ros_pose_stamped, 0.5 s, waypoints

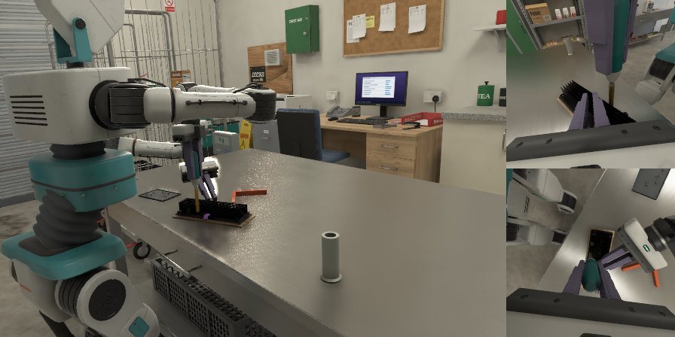R 359 -97 157, 0 0 -100, 98 18 0, 30. L 397 -122 67, -45 -77 -46, -86 50 0, 12. Base. Camera -490 -983 472, 77 59 -25, 59 -80 -6
right_pose: {position: {x: 0.3587, y: -0.0970, z: 0.1573}, orientation: {x: -0.641, y: -0.768, z: 0.000, w: 0.000}}
right_gripper: {position: 0.0303}
left_pose: {position: {x: 0.3968, y: -0.1219, z: 0.0674}, orientation: {x: 0.425, y: -0.741, z: 0.260, w: 0.450}}
left_gripper: {position: 0.0118}
base: {forward: 0.0000, left: 0.0000, turn_left: 0.000}

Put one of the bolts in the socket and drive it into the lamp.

right_pose: {position: {x: 0.3586, y: -0.0967, z: 0.1522}, orientation: {x: -0.641, y: -0.768, z: -0.002, w: 0.001}}
right_gripper: {position: 0.0000}
left_pose: {position: {x: 0.3968, y: -0.1219, z: 0.0673}, orientation: {x: 0.425, y: -0.741, z: 0.259, w: 0.450}}
